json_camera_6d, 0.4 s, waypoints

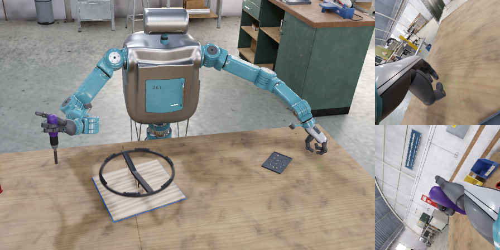R -493 15 1361, 0 19 -98, -100 -5 -1, 0, tips 63 97 79, 21 34 83, 6 29 68. L 594 132 1804, 0 86 51, -82 -29 49, 4, tips 18 -33 106, 18 -61 108, 6 -43 74. Base. Camera 1093, 5 -85 -52
{"right": {"position": [-0.493, 0.015, 1.361], "rotation": [0.055, -0.980, -0.194, -0.999, -0.054, -0.009], "gripper": 0.000, "thumb": [0.063, 0.097, 0.079], "index": [0.021, 0.034, 0.083], "middle": [0.006, 0.029, 0.068]}, "left": {"position": [0.594, 0.132, 1.804], "rotation": [-0.575, 0.416, -0.705, -0.818, -0.294, 0.494], "gripper": 0.004, "thumb": [0.018, -0.033, 0.106], "index": [0.018, -0.061, 0.108], "middle": [0.006, -0.043, 0.074]}, "base": [0.000, 0.000, 0.000]}

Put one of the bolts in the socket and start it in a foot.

{"right": {"position": [-0.493, 0.015, 1.361], "rotation": [0.055, -0.978, -0.199, -0.999, -0.054, -0.010], "gripper": 0.000, "thumb": [0.064, 0.095, 0.080], "index": [0.022, 0.034, 0.072], "middle": [0.006, 0.033, 0.057]}, "left": {"position": [0.536, 0.144, 1.801], "rotation": [-0.796, 0.300, -0.526, -0.606, -0.398, 0.689], "gripper": 0.004, "thumb": [0.018, -0.033, 0.106], "index": [0.018, -0.061, 0.108], "middle": [0.006, -0.043, 0.074]}, "base": [0.000, 0.000, 0.000]}
